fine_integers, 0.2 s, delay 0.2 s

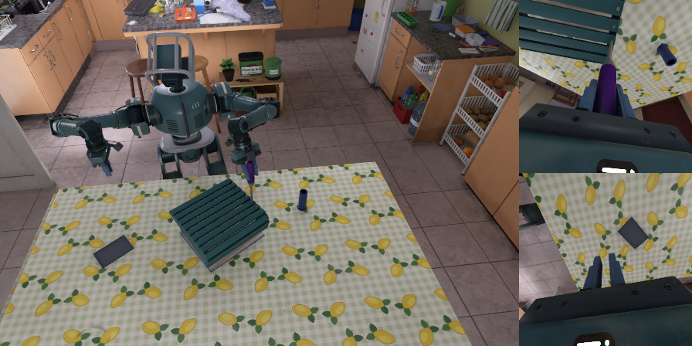R 390 -352 351, 0 0 -100, 99 -17 0, 14. L 593 188 344, 36 11 -93, -30 95 0, 31. Base. Camera 1519 -70 1283, -69 22 -70, 32 95 -2
38961,-35154,35107,24010,20237,66,1385,59286,18791,34439,-4166,27249,808,3054,0,0,0

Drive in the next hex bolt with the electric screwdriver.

38989,-35149,35080,24012,20240,59,1384,59223,19034,33778,-4170,27261,809,76,-1,-1,0
